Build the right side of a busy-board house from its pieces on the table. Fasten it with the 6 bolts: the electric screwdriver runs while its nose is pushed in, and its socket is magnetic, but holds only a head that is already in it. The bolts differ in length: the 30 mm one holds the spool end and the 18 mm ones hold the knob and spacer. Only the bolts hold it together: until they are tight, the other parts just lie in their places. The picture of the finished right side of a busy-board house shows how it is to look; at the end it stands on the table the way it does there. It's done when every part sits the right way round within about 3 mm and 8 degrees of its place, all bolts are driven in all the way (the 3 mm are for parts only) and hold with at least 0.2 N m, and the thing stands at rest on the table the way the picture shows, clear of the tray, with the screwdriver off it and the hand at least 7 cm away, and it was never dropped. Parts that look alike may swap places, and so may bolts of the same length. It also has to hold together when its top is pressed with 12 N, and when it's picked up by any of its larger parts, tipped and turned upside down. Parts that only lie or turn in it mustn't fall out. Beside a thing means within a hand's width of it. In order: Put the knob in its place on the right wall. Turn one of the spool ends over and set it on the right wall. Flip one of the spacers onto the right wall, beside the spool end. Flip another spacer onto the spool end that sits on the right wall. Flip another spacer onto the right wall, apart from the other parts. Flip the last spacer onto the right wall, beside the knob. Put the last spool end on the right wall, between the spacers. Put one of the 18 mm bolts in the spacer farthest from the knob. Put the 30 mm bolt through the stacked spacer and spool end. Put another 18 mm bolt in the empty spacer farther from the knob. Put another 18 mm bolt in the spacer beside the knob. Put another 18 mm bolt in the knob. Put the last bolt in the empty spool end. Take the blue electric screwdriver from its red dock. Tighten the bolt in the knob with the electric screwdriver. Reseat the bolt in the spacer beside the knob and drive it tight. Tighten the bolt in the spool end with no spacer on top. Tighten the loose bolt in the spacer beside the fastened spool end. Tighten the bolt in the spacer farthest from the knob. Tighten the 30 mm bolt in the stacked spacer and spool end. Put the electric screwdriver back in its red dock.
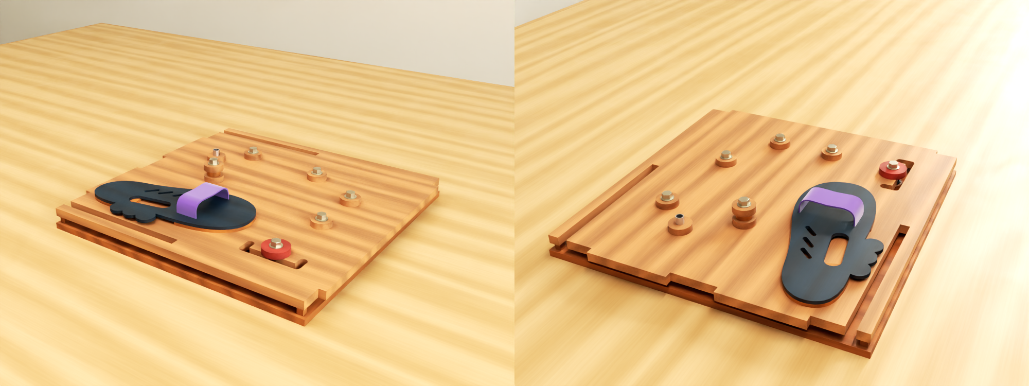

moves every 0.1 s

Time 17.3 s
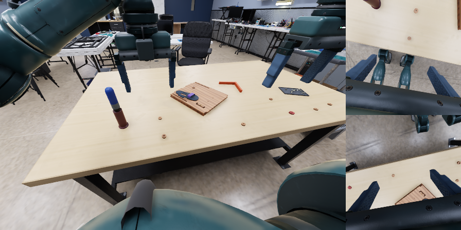C542 R571535318500600500402500481110e616502262 L482542326501600500598499518110e420519298 E488542

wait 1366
R500499500 L500499500
R500493500 L500493500
R500484500e500484500 L500484500e500484500
R500477500e501475500 L500477500e499475500
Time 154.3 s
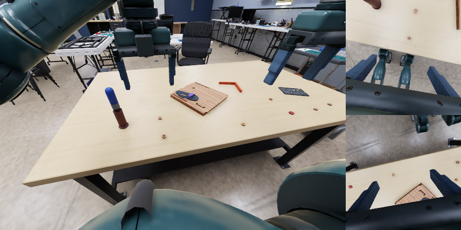C542 R571533318500600500402500481110e615501262 L482539326501600500598499518110e421518297 E488542

R500475500e503472501 L500474500e498472501
R500476500e503473502 L500476500e498475502
R500480500e504477502 L500480500e498480502
R500488500e504484502 L500488500
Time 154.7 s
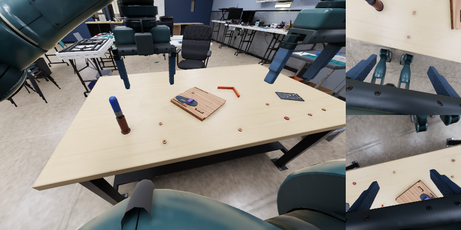C542 R571532318500600500402500481110e615499262 L482539326501600500598499518110e421516297 E488542

R500496500
hold
hold
hold
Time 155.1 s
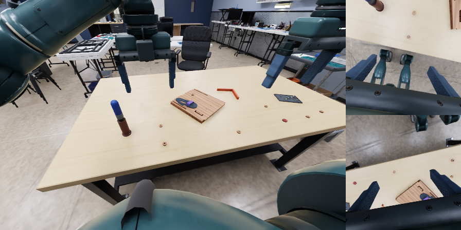C542 R571535318500600500402500481110e616502262 L482542326501600500598499518110e420519297 E488542

hold
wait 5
B500499500
B501496502
B503491504
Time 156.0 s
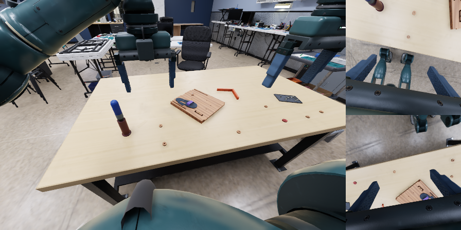C542 R571535318500600500402500481110e616502263 L482542327501600500598499518110e420519298 E488542

B505487505
B506483507
B507479509
B509476510
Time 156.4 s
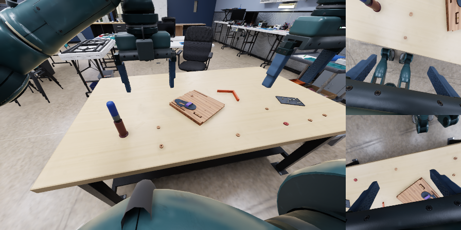C542 R571535318500600500402500481110e617502264 L482542326501600500598499518110e421519298 E488542

B510473511
B511470512
B511468513
B512466514
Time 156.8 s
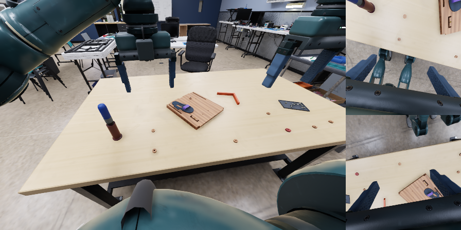C542 R571535318500600500402500481110e617502264 L482542326501600500598499518110e421519298 E488542

B513464515
B514463515
B513463515
B513462516
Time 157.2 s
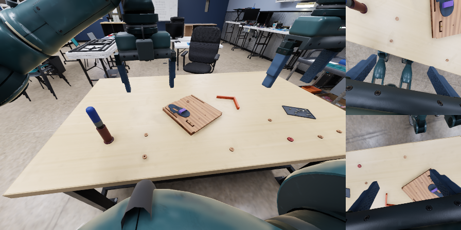C542 R571535318500600500402500481110e616502262 L482542326501600500598499518110e420519297 E488542

B513463516
B514464515
B513465514
B512466514
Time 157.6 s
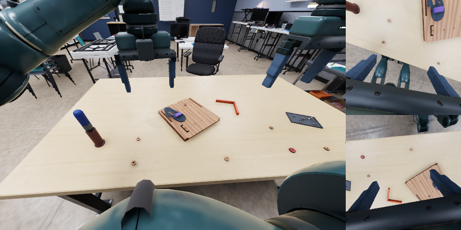C542 R571535318500600500402500481110e617502264 L482542326501600500598499518110e422519298 E488542

B511469513
B510472512
B509475510
B508478509
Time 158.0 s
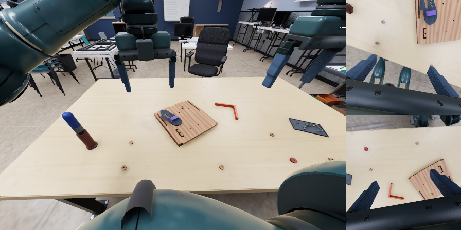C542 R571535318500600500402500481110e616502262 L482542326501600500598499518110e420519297 E488542

B506481508
B505485506
B504490504
B502495502
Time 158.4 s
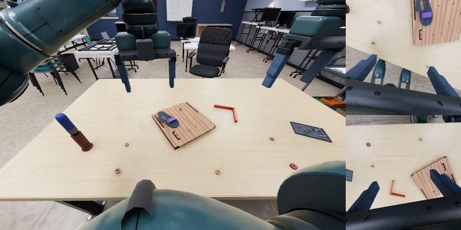C542 R571535318500600500402500481110e616502263 L482542326501600500598499518110e420519297 E488542

hold
hold
hold
hold
hold
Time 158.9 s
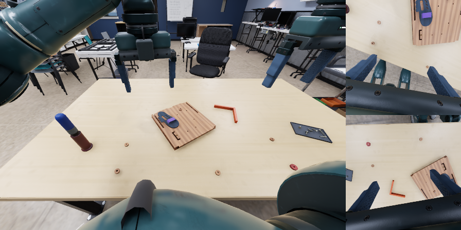C542 R571535318500600500402500481110e616502262 L482542326501600500598499518110e420519297 E488542

hold
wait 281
R501502501
R502506504500500501500e503508504
R504511507500501502500e506516507
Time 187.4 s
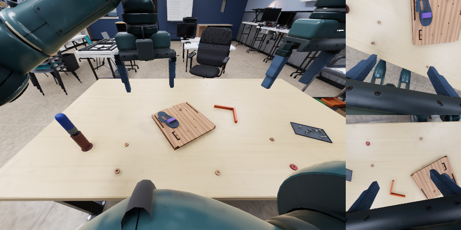C542 R571536319499600500402499481110e616503263 L482541327501600500598499518110e420519298 E488542

R506516509501502502500e509522509
R509521511501503503500e511528509
R512526512501505504500e512535508
R515530512501507504500e512541506
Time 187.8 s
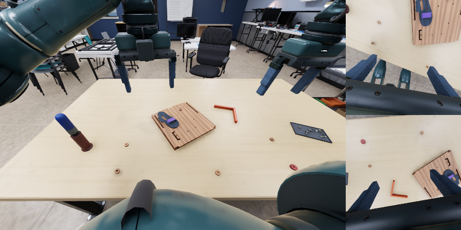C542 R575545323495600502401495486110e621516267 L482542326501600500598499518110e420519298 E488542

R519534511501509505500e512546502
R523538509501512505500
R528541505501515504500
R532543501500517503500e506552483
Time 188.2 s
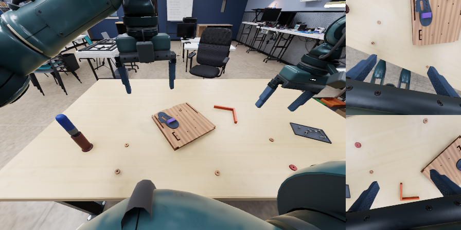C542 R585562327488599505401488504110e626537265 L482543327501600500598499518110e420520298 E488542

R537544495499519502500e504549476 Le501501500
R540544488499521500500e502544469
R543542481498523499500e500539465
R544537476497523498500
